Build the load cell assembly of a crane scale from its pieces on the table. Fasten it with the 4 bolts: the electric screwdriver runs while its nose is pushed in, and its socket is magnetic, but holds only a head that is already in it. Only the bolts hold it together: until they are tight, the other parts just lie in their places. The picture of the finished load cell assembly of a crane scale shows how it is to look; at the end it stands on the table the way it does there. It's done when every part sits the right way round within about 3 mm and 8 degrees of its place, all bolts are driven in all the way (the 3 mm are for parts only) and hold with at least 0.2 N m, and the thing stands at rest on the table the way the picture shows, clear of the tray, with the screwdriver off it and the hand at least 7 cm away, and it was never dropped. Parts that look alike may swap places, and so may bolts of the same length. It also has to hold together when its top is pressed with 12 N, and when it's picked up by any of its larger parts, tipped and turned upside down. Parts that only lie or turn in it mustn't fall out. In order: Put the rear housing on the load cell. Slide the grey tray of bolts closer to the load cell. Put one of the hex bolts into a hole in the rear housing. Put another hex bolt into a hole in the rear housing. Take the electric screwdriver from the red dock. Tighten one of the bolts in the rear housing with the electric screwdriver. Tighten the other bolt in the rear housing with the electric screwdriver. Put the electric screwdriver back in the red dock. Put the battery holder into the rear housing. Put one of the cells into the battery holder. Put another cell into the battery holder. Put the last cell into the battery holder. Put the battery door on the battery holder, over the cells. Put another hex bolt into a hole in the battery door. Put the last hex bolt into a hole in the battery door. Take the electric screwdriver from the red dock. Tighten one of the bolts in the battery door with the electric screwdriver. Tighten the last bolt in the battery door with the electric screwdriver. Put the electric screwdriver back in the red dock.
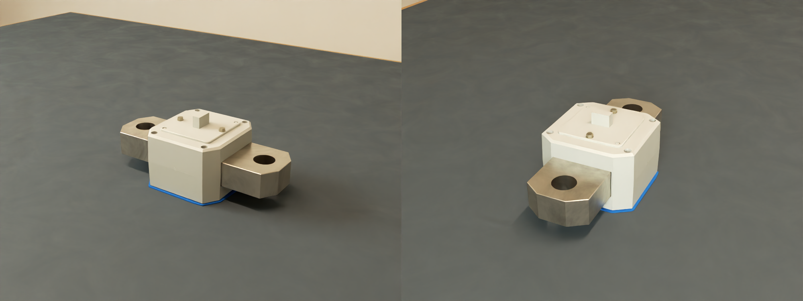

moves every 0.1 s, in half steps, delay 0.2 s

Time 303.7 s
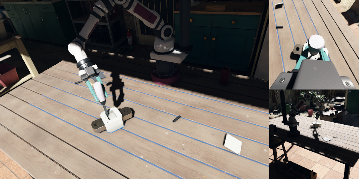C536 R451623408534576445415499447033

R519504499501498519500
R519506499499498518500
R518508501499498518500
R518506501499498518500
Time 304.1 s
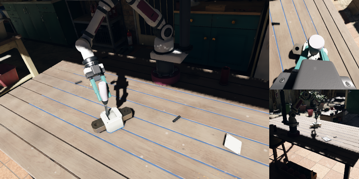C536 R455623409523580444416488448033

R518506501499500518500
R516508501499498516500
R515506500500498513500
R510502501500498508500
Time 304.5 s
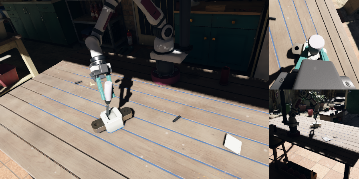C536 R458624409512581443418476448033

R506496500499500504500
R504488499
R500478500
R498472501
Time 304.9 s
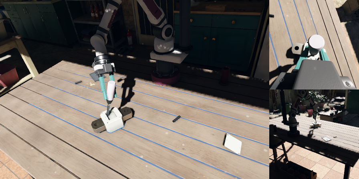C536 R460623409509582443419472448033

R498476501
R500486500
R500494500
hold
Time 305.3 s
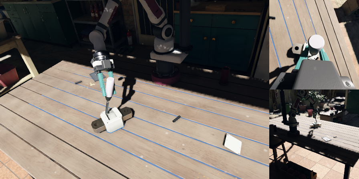C536 R459619409509582443419472448033

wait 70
R505492497500498500500
R517478491500494500500
R537468482501490498500
R564470467501482496500
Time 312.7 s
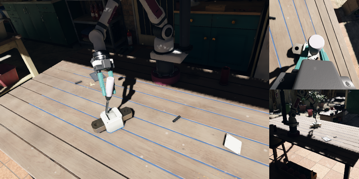C536 R460618409509582443420472447033

R586476457502474494500
R599484455500472494500
R606488459500472494500
R613488465500470494500
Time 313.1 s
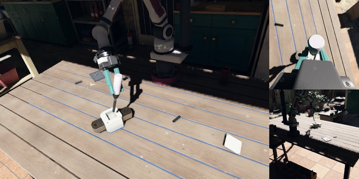C536 R474612402519582446428475436033

R615488472500470492500
R619490479502470492500
R619492488502470492500
R614492495502468494500
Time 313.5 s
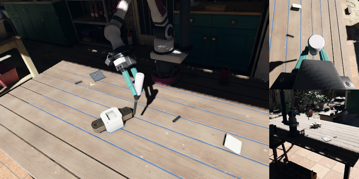C536 R498610395532582453441478422033

R611490500502468492500
R610490508502468492500
R612490515504470493500
R618492523504468493500
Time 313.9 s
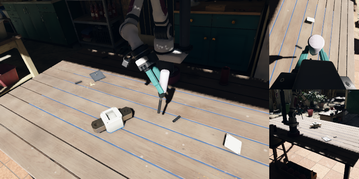C536 R521609394544582463459482411033

R616492531504468493500
R609488539504468495500
R603486547504468495500
R603490552506466493500
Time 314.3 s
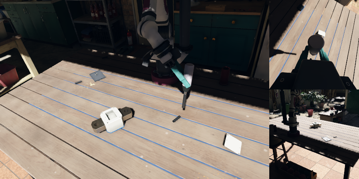C536 R545607399554581476480485403033

R602494556506466493500
R595496560506466495500
R589494566506466495500
R588494570508466494500
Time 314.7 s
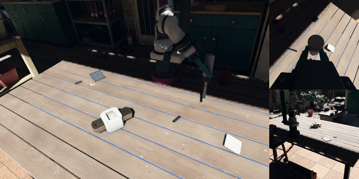C536 R566606410559580493503489401033

R586494576508466494500
R582494583507466496500
R572492586507466496500
R565492590507464496500
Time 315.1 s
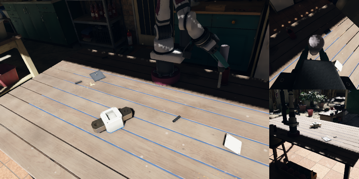C536 R584605425560579511526493404033

R557490594507464498500
R549488600509464498500
R541490600509466498500
R535500594509468498500
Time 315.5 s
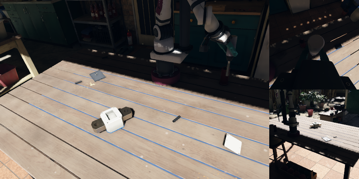C536 R597603444555578529549497413033

R525512576507474498500
R515518546504486499500
R506518523502494499500
R500510506
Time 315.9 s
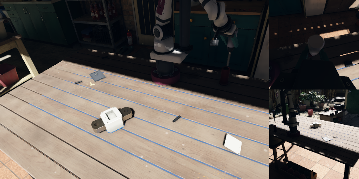C536 R603605461548576543566501425033

hold
R500500500
hold
hold
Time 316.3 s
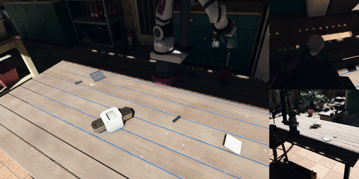C536 R604607463548576544567501426033

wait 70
R500504500
R498518501
R497534503
R499550504
R499560502
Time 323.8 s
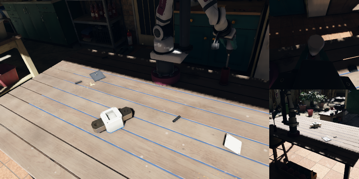C536 R603610463548576544567501426033

R498562501
R498560499
R499552498
R499542496
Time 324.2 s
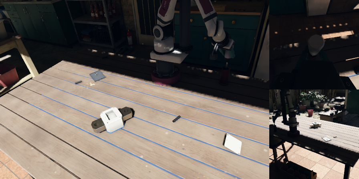C536 R603624464548575545567501426033

R499530498
R498518499
R498512499
R498508499
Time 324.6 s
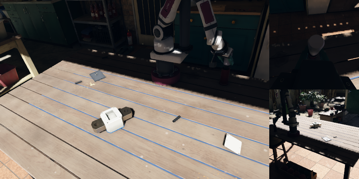C536 R603631463548576544567501426033

hold
R500502500
R500500500
hold
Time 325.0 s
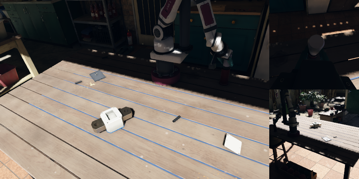C536 R603632463548576544567501426033

hold
hold
hold
hold
R500500500500500500522
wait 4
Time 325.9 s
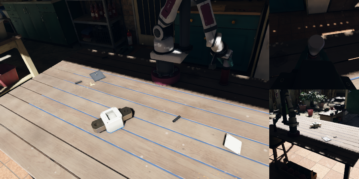C536 R603632463548576544567501426041

hold
R498496499
R492484493
R485474487
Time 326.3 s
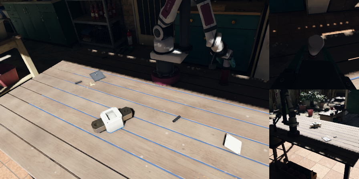C536 R603632463548576544567501426055

R482470484
R480470484
R479468481
R479466479
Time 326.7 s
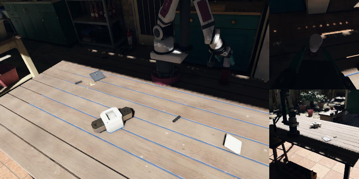C536 R599626460548576544567501425055

R481464480
R482464482
R484470485
R485478487
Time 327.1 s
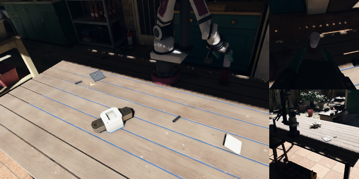C536 R595618456548576544567500425055

hold
hold
hold
hold
